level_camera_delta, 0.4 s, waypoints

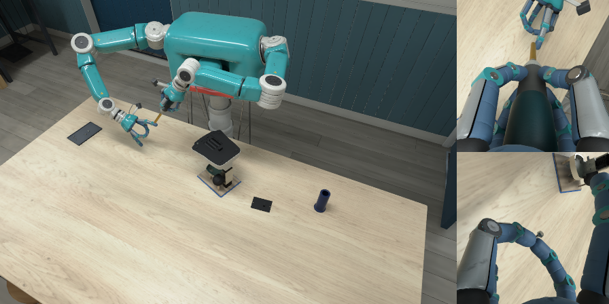R -380 962 989, 78 58 -24, -17 -17 -97, 0, tips 0 -6 110, 75 0 122, 0 5 111, -76 0 122. L -257 760 951, -53 83 16, -65 -52 55, 22, tips 0 17 123, 16 0 123, 0 -19 122, -18 0 122. Base. Camera 1079, -1 74 67, 100 1 0

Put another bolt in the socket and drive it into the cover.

R500500500500500500500t500514488i500500500m500480480r499500500 L482530506500500500485t501479487i468493478m501533477r529493481 B500500500
